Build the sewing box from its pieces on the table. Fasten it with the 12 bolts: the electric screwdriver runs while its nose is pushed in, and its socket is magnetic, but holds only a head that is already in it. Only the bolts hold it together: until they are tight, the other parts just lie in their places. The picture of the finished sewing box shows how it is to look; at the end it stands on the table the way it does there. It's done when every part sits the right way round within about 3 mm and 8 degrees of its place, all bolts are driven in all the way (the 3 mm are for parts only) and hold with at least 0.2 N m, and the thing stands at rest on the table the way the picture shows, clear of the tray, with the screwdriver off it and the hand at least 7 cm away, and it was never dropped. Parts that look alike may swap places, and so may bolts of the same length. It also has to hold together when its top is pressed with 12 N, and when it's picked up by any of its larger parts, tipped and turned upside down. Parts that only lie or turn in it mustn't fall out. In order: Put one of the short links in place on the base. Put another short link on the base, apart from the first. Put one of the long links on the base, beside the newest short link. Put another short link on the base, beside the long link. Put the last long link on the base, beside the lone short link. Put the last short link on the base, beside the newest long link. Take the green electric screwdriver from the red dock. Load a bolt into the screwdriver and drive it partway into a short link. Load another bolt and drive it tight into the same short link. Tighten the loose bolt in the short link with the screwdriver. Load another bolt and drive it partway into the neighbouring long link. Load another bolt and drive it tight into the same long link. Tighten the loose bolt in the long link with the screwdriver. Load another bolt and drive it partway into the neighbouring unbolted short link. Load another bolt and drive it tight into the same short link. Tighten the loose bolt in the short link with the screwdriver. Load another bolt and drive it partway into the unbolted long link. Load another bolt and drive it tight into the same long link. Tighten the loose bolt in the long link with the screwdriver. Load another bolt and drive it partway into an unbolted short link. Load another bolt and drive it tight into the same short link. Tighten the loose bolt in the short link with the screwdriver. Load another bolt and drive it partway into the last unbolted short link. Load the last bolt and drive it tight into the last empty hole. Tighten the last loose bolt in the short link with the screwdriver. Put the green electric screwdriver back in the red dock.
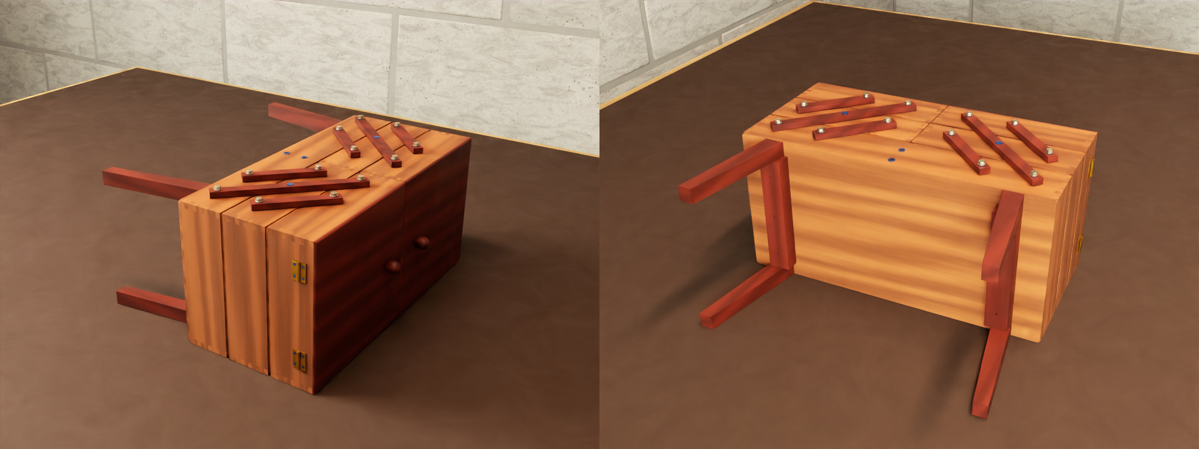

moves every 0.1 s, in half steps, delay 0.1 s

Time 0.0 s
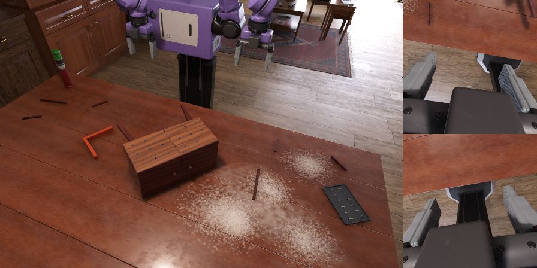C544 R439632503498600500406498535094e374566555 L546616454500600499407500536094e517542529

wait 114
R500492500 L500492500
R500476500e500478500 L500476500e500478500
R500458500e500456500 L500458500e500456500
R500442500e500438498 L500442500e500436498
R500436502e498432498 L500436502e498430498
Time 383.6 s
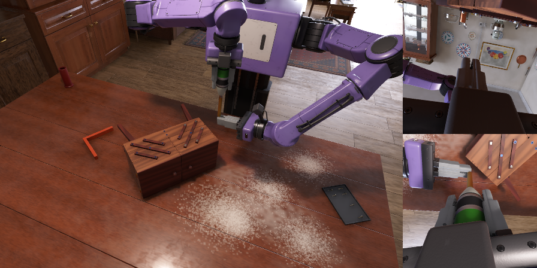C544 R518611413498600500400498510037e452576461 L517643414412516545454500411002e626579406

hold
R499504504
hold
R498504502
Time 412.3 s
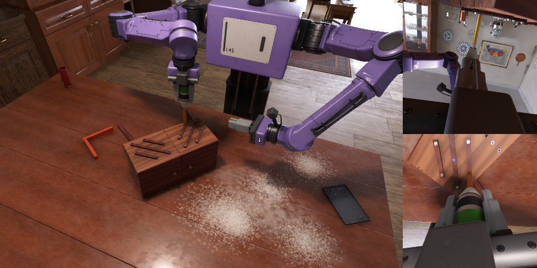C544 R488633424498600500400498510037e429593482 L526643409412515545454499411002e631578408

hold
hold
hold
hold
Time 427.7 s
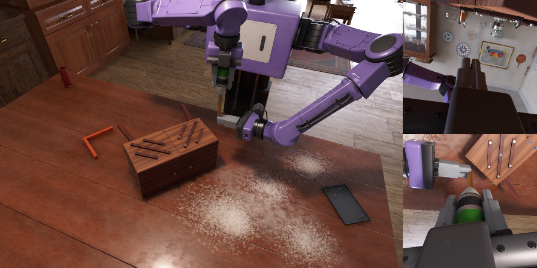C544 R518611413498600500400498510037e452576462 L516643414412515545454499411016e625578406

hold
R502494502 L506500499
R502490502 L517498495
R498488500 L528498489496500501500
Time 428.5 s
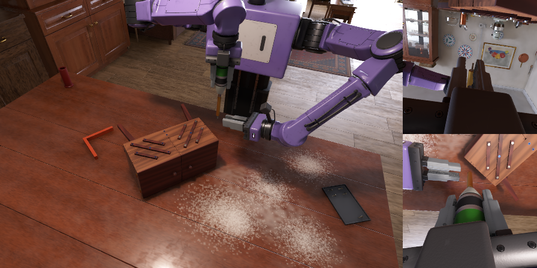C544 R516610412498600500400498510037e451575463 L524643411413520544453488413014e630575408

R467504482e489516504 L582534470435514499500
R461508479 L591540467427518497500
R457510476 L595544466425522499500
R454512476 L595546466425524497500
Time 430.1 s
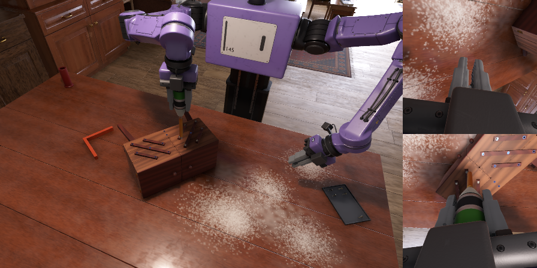C544 R485620394498600500400498510037e445587465 L586674391446582518427444539010e650566424

R463514481 L604552461447556477500
R469512482 L602552461450558475500
R470510485 L602552461452560473500
R474510487e503516496 L600552461456560474500
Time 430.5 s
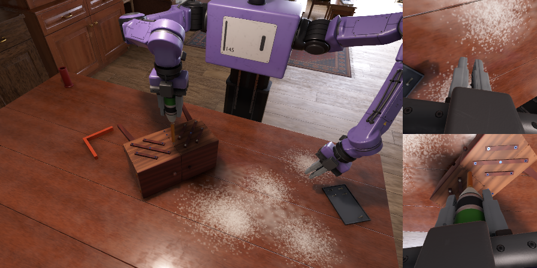C544 R480622391498600500400498510037e444589465 L603683385461592508439468573010e651566425

R479508490 L596548464462558475500
R485506491 L587546468466552476500
R489504492 L574538470472544477500
R493504495 L561534478479536480500
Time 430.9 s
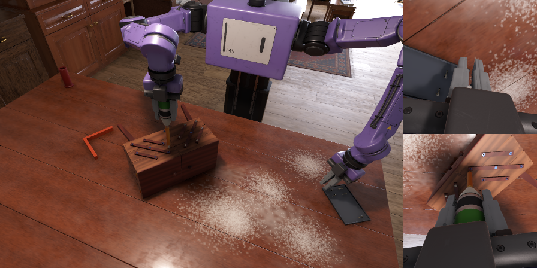C544 R477624389498600500400498510037e445591464 L617690380475597499461491592010e652569425

L544528483484526485500
L528520489490518490500
L515512495
R500498502 L506506499
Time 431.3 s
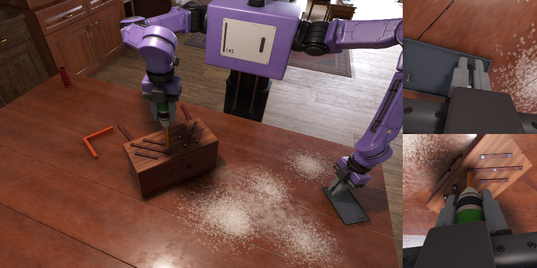C544 R476624389498600500400498510037e445592464 L623694378481598495473500596010e651570423

hold
hold
hold
hold
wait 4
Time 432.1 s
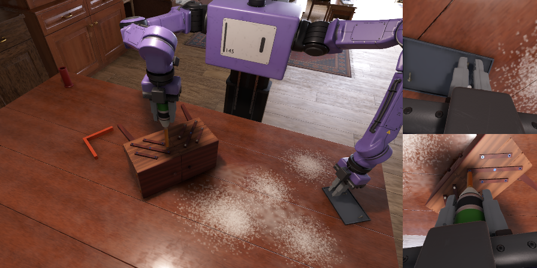C544 R476624389498600500400498510037e445592464 L623694378482598495473500596010e651570423

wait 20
R502500502 L500502500
R501504504 L500504500500498502500
R503510507 L500510500499496504500
R501514506 L500516500
R501516504 L500520500499498504500
R499514504 L500520500
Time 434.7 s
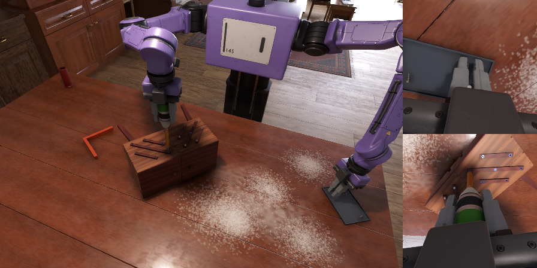C544 R476626390498600500400498510037e444593465 L623696378480598494472500596010e652572423

R500510502 L500520500
R500506502 L500518500
L500514500
L502510502
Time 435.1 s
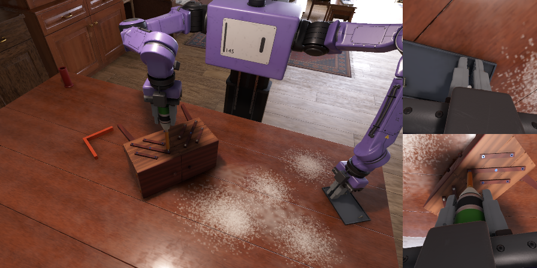C544 R476628390498600500400498510037e444594465 L623700377479598494472500596010e652575422

R502500502 L500506500
R500502502
R500504502
hold
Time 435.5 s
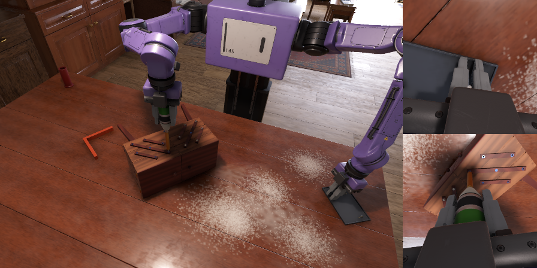C544 R476629390498600500400498510037e443594465 L623701377479598494472500596010e652576422

R500502500
hold
hold
hold
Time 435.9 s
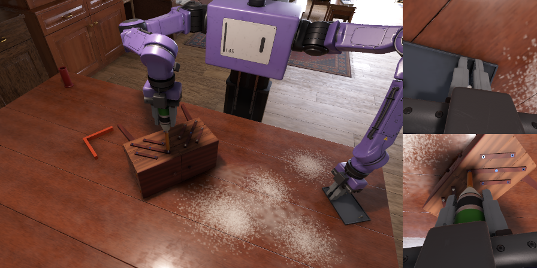C544 R476629390498600500400498510037e443594465 L623701377479598494472500596010e652576421

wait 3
L500502502500500500503
R502500500 L500500502500500500503
R500504500 L500500500500500500494
R500506500
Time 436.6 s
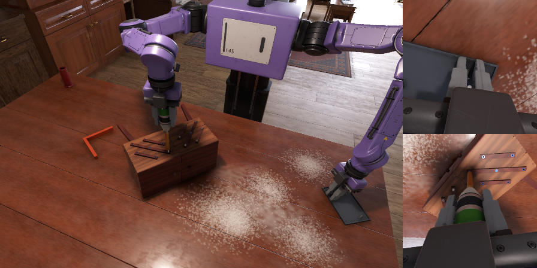C544 R476630390498600500400498510037e443595465 L623701377479598494472500596003e652575421

R500506500
R500504502
R498502502
hold
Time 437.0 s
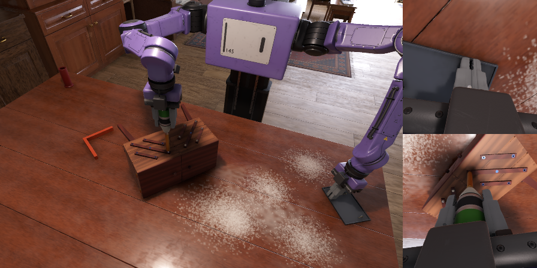C544 R476631390498600500400498510037e443595466 L623701377479598494472500596004e652576421

R498500500
R498500498 L504500501
R501500496 L508498501
R503500496 L512498502
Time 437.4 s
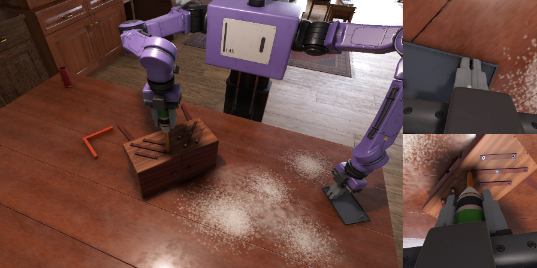C544 R476631390499600501400498510037e443595465 L624701377479598494472500596004e652576422

L514498502
R504500501 L512500502501500492500
R504500503 L510502500505500483500
L506504499507500473500
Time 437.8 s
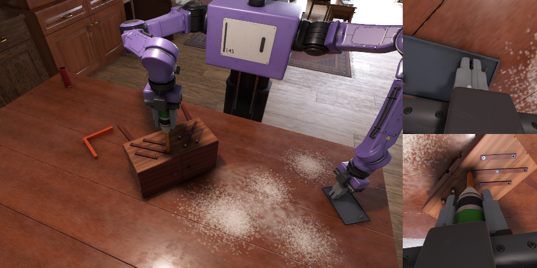C544 R477631390497600500401497510037e444595465 L626700378482598495472500596004e651574421

R499500504 L504506501509500471500
R497500504 L500504500506500477500
Re498510502 L500504502504500487495
R498500502
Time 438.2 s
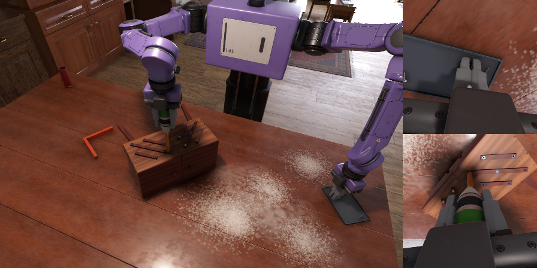C544 R476631390498600500400498510037e443595466 L626701378496600499471500596002e639571415

R500500500 L502502502500500498500
R500500498
hold
hold
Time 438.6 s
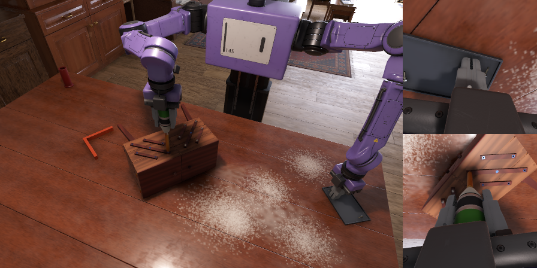C544 R476631390498600500400498510037e443596465 L626701378497600499471500596002e638571414

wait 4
L500502500
R500504500
R500506500
R500508500
R500510500
hold
L500500500
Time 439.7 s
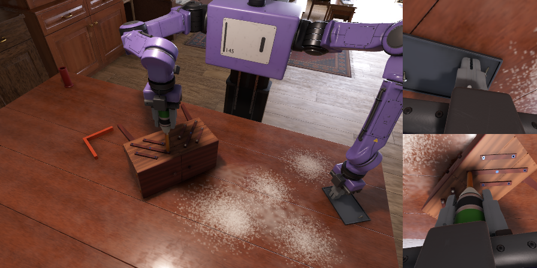C544 R476632390498600500400498510037e443596465 L626701378497600499471500596002e638571414

R500508498 L500496500
L500488500
L500480500
L500474500
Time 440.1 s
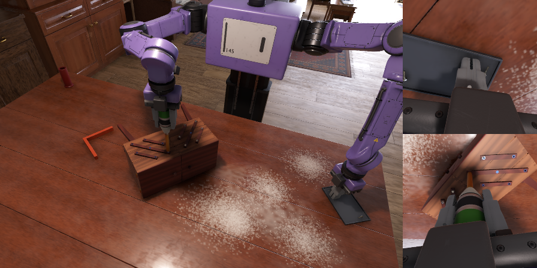C544 R476632390498600500400498510037e443596465 L626700378496600499471500596002e638570415

L500472500
L498472500
L498476500
L500480500
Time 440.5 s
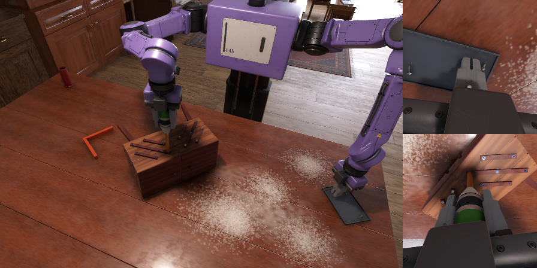C544 R476632390498600500400498510037e444596465 L626696378496600499471500596002e639566417

L500486498
L500490498
hold
hold
